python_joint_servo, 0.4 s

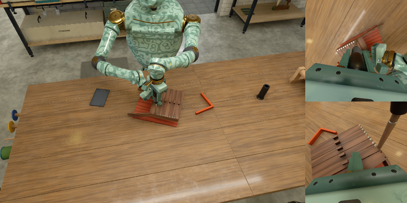R joints 74 20 -74 95 -138 55 -7, 565 80 91, 34 69 -64, 90 -44 1, 0. L joints 101 3 -61 49 124 -143 -132, 635 65 228, 0 0 -100, -76 -65 1, 34. Torso joints 228. Base. Camera 1370 120 1068, -64 -6 -77, -10 99 0
right.servo_j([1.284, 0.351, -1.292, 1.659, -2.401, 0.958, -0.127])
right.gripper.move(0.000)
left.servo_j([1.757, 0.045, -1.059, 0.862, 2.169, -2.489, -2.296])
left.gripper.move(0.034)
torso.move(0.228)
base.move(0.000, 0.000, 0.000)

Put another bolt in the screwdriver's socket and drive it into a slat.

right.servo_j([1.284, 0.350, -1.293, 1.658, -2.402, 0.958, -0.127])
right.gripper.move(0.003)
left.servo_j([1.758, 0.039, -1.060, 0.858, 2.169, -2.488, -2.294])
left.gripper.move(0.000)
